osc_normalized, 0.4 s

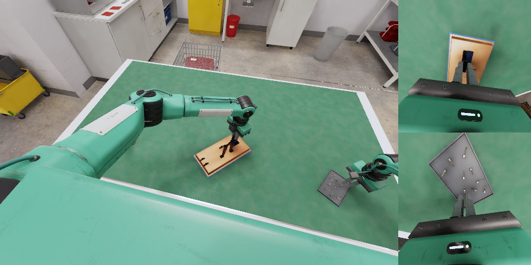R 508 -576 35, 0 0 -100, 84 55 0, 7. L 613 -53 84, 0 -1 -100, -70 -71 1, 10. Base. Camera 126 14 770, 56 14 -82, 23 -97 0

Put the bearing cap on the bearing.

[0.000, 0.000, 0.000, 0.000, 0.000, 0.000, 0.85, 0.013, 0.007, -0.055, 0.002, 0.003, -0.013, 1.00, 0.000, 0.000, 0.000]
